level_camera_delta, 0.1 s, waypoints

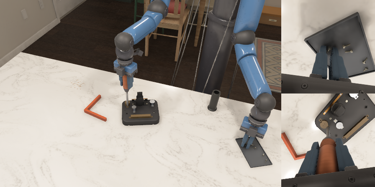R -68 732 864, 0 100 0, 83 0 -56, 32. L 462 896 645, -11 98 -18, 86 0 -51, 10. Base. Camera 1674, 0 68 74, 100 0 0

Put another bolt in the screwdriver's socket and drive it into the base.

R500502500499500500468 L498498496500499501499 B501500500
